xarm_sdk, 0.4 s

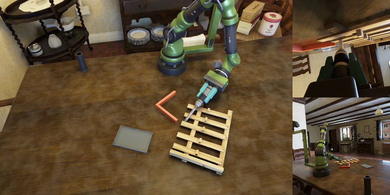R 324 65 831, 53 -71 -47, 81 59 0, 29. Camera 884 -242 1508, -66 6 -74, 14 99 -4
arm.set_servo_cartesian([323.8, 65.4, 831.1, 179.5, 62.3, 125.9])
arm.set_gripper_position(266)

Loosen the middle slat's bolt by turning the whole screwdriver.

arm.set_servo_cartesian([322.0, 65.4, 825.9, 179.4, 63.1, 126.0])
arm.set_gripper_position(0)
